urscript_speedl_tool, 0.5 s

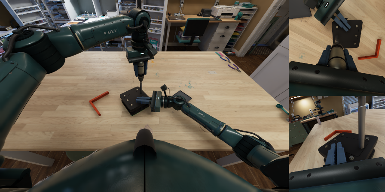R -31 429 357, -98 11 18, 18 0 98, 4. L -18 293 417, 0 100 0, -94 0 -34, 33. Base. Head 0 48. Camera 1269, 0 74 67, 100 0 0

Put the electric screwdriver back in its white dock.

speedl(in_tool([0.000, 0.000, 0.000, 0.00, 0.00, 0.00]), a=5) # right
rq_move(239) # right
speedl(in_tool([0.006, 0.042, -0.120, 0.00, 0.00, 0.00]), a=5) # left
rq_move(255) # left
set_base([0.000, 0.000, 0.000])
set_head([0.00, 0.00])
